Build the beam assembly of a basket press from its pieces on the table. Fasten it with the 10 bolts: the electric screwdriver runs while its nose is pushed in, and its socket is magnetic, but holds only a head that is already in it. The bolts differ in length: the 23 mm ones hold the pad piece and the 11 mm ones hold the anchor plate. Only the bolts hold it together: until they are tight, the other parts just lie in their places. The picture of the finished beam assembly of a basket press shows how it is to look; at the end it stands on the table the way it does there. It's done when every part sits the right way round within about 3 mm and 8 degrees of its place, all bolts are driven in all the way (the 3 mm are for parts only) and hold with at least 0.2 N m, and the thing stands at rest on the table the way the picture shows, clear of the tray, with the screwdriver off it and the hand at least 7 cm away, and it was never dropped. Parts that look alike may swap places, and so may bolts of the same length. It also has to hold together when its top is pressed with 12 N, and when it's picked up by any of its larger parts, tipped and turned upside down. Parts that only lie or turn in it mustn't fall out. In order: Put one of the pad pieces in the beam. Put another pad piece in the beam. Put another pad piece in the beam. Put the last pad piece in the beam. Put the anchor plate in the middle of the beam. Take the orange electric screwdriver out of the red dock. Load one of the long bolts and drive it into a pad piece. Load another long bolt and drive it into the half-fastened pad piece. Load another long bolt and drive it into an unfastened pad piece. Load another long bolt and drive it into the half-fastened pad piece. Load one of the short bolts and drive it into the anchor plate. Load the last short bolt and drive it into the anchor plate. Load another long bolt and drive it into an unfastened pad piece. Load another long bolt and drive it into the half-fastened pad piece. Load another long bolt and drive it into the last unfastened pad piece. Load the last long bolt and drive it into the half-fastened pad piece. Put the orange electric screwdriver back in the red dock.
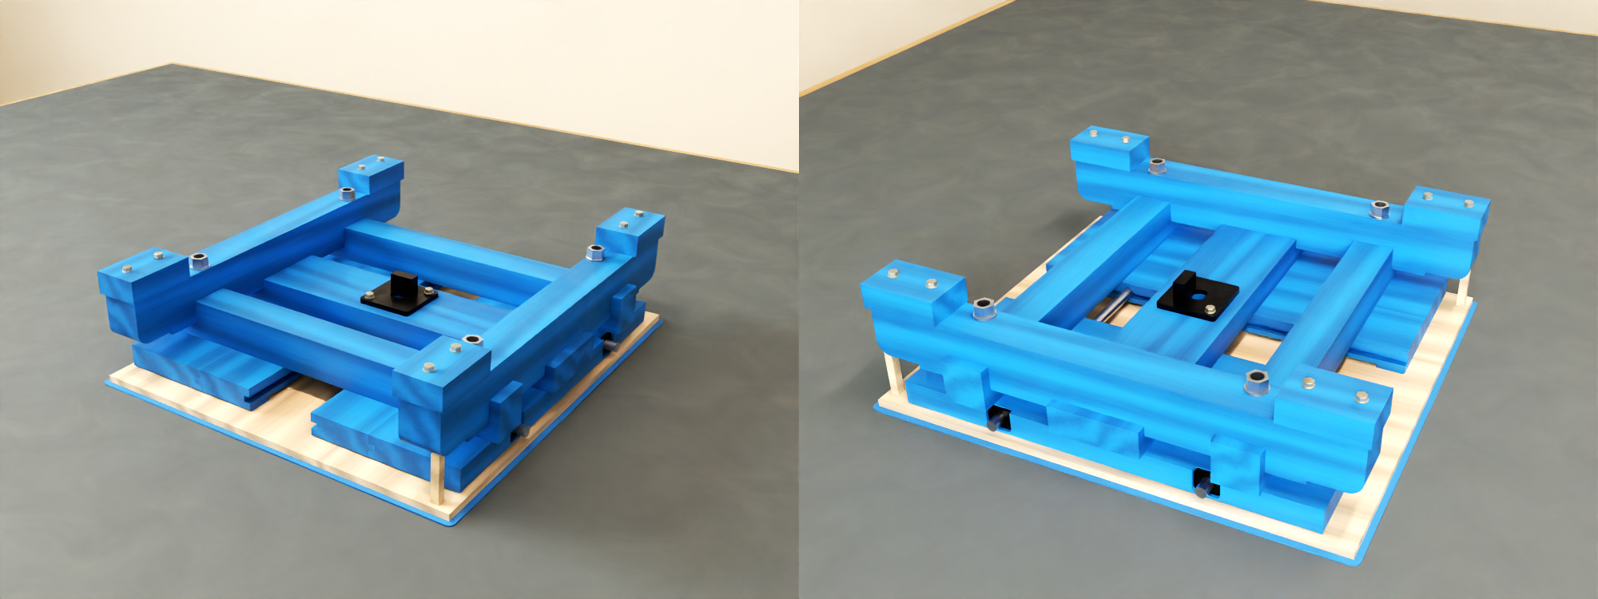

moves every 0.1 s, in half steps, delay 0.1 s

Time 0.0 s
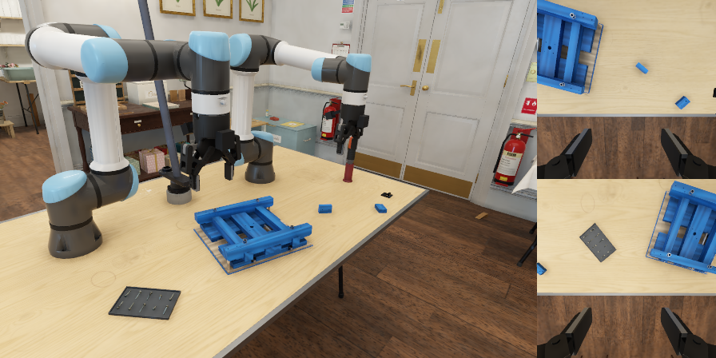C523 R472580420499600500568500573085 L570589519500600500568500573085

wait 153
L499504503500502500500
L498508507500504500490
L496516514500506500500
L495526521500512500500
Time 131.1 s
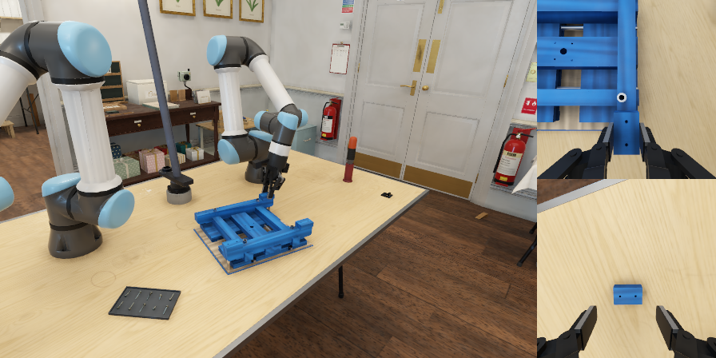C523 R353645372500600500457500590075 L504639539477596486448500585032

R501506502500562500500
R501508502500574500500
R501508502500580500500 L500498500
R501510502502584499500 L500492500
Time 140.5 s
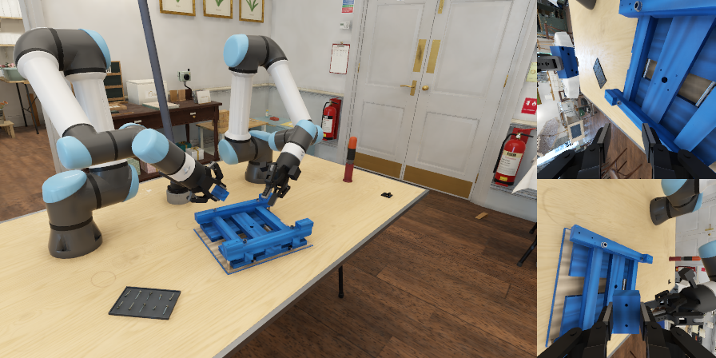C523 R470612483549565557549425544031 L505622491457564437542577548041

R525496523506500494500
R513498512
hold
R503500501
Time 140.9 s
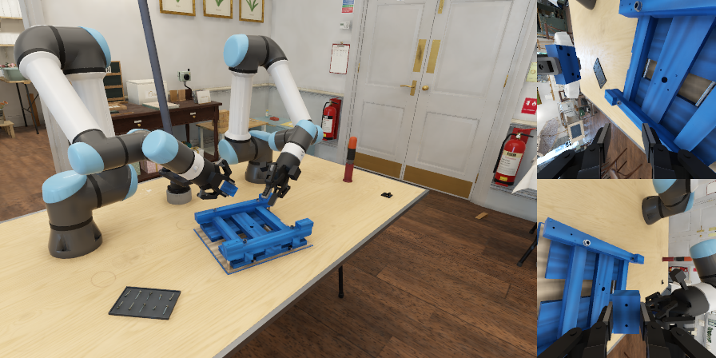C523 R473611486551563559547422542031 L505622491457564437542577548041

hold
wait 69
R498500501501504502500 L503500501
R495502504500510506500 L506500504502500499500
R489508510500522513500 L517500513504500499500
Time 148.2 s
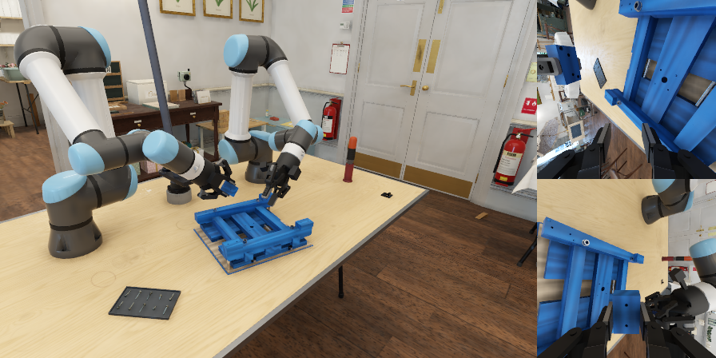C523 R473611486551563558549423540031 L505622491457564437542577548041

R480512516501534521500 L531500521506500498500
R472516523502548529500 L547502530508502497500
R467520527502558535500 L562504537511504494500
R463522528501564538500 L571504545513502493500
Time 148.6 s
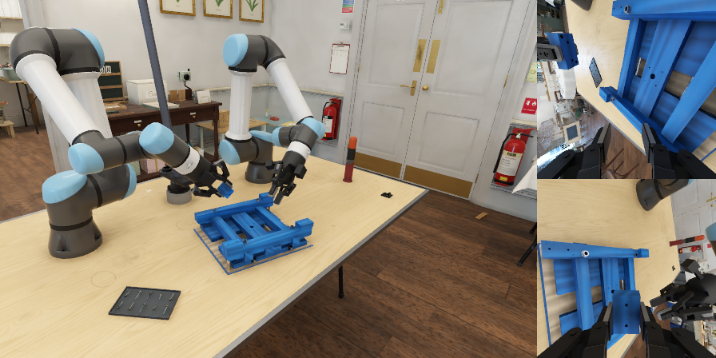C523 R468614490554572543571433522031 L513622497457567440544574551041

R461522529501566540500 L580502552515502495500
R461524529502568542500 L585502555517504494500
R463526528502566542500 L583502554517504494500
R463528528500566542500 L584504553517504494500
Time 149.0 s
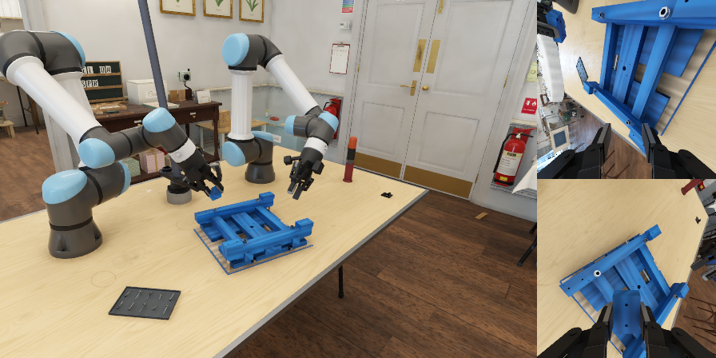C523 R460620496545587519589458480031 L531623508459575448548566557041

R463532526502566542500 L585504555517504494500
R466534523502568542500 L586506557516502492500
R469538521502566542500 L586504557516502492500
R475540519503558537500 L588504556517504494500
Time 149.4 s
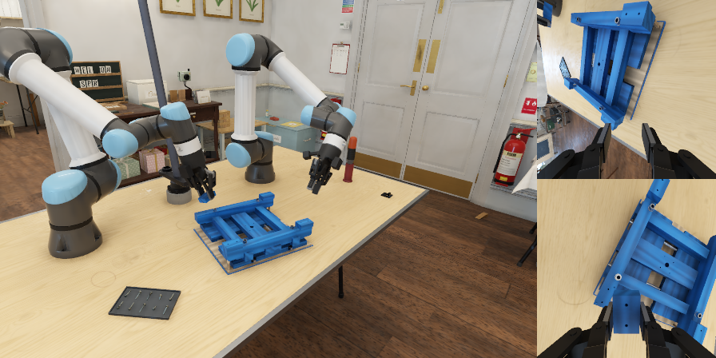C523 R452627501522598502576484437031 L548623520461582457552558563041

R481544513502548531500 L588506556517504494500
R490540508503534520500 L585506555517504494500
R495534504502520512500 L586506557517504494500
R497524503502508506500 L583506555517504494500
